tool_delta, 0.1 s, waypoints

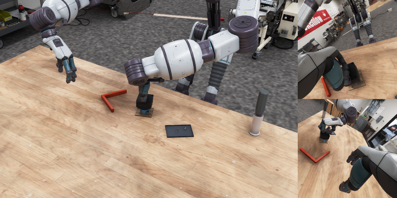R -348 764 1323, 0 100 -1, 62 -1 -79, 84, tips 21 6 154, 30 110 155, 6 110 154. L 2 858 1283, 3 99 9, -5 10 -99, 0, tips 24 -47 133, 27 -68 136, 9 -56 79. Base. Camera 1699, 1 56 83, 100 -3 0

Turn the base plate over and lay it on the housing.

R500500500500500500501t500500500i500500500m500500500 L499499500500500500500t501494497i502507496m500501501 B500500500
